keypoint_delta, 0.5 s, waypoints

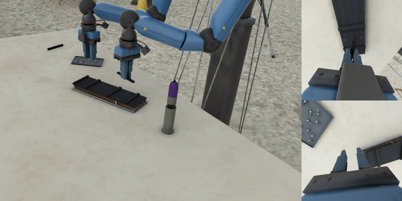R -216 641 1535, 7 100 -6, 78 -9 -62, 30. L -42 611 1305, 0 100 0, 75 0 66, 10. Base. Camera 735, 5 48 88, 100 -9 0

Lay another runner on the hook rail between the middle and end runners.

R499498533480496513483505516 L495532507498500478503500519 B500500500
